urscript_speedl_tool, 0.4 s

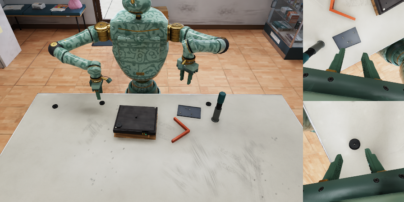R -335 917 1056, 0 100 1, -3 1 -100, 54. L 188 728 961, -1 100 0, -68 0 73, 40. Base. Camera 991, 0 68 74, 100 0 0

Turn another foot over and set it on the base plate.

speedl(in_tool([0.000, -0.003, 0.034, 0.00, 0.00, 0.00]), a=5) # right
rq_move(130) # right
speedl(in_tool([0.000, 0.000, 0.000, 0.00, 0.00, 0.00]), a=5) # left
rq_move(162) # left
set_base([0.000, 0.000, 0.000])
